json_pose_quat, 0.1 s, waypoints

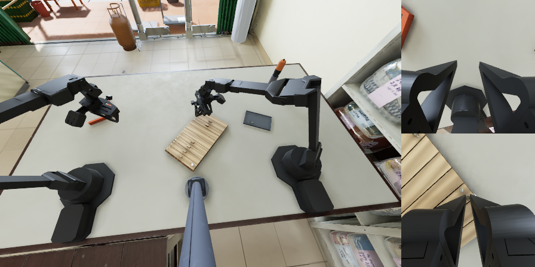R 374 -35 45, -7 32 -95, 98 20 0, 6. L 302 342 149, 1 0 -100, -48 -88 -1, 34. Head -6 60. Camera -94 -7 652, 50 -5 -87, -10 -100 0
{"right": {"position": [0.374, -0.035, 0.045], "rotation": [0.127, -0.622, -0.765, -0.103], "gripper": 0.006}, "left": {"position": [0.302, 0.342, 0.149], "rotation": [0.003, -0.968, 0.250, -0.005], "gripper": 0.034}, "head": [-0.099, 1.047]}

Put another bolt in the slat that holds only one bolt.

{"right": {"position": [0.374, -0.034, 0.042], "rotation": [0.128, -0.623, -0.765, -0.102], "gripper": 0.001}, "left": {"rotation": [0.003, -0.968, 0.252, -0.002], "gripper": 0.033}}
